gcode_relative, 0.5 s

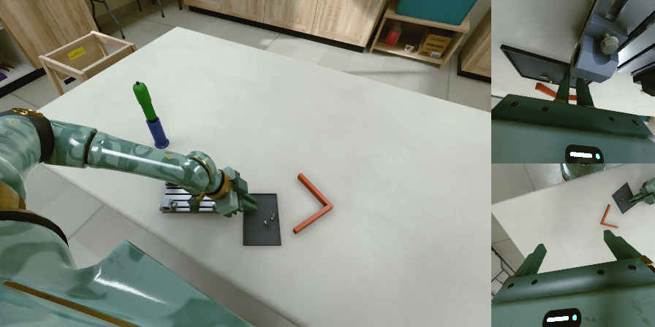R 369 -183 467, 1 0 -100, 0 100 0, 110. L 412 181 19, 35 -48 -80, 81 59 0, 13. Base. Camera 132 37 604, 53 31 -79, 50 -87 0

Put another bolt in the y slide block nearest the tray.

T2 G91 G1 X0.6 Y-0.3 Z9.3 A0.0 B0.0 C0.0 S0.1
